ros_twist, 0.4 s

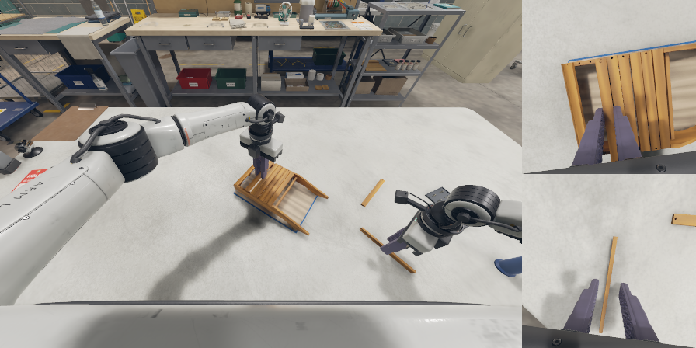R 303 -394 37, 0 0 -100, 64 -77 0, 34. L 544 1 85, 0 0 -100, -57 -82 0, 16. Base. Head 0 52. Camera 145 0 590, 62 0 -79, 0 -100 0

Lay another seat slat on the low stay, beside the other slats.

right_twist: {linear: {x: 0.000, y: 0.000, z: 0.000}, angular: {x: 0.00, y: 0.00, z: 0.00}}
right_gripper: {position: 0.034}
left_twist: {linear: {x: 0.007, y: -0.003, z: -0.012}, angular: {x: 0.00, y: 0.00, z: 0.00}}
left_gripper: {position: 0.012}
cmd_vel: {linear: {x: 0.000, y: 0.000}, angular: {z: 0.000}}
head: {pan: 0.00, tilt: 0.00}
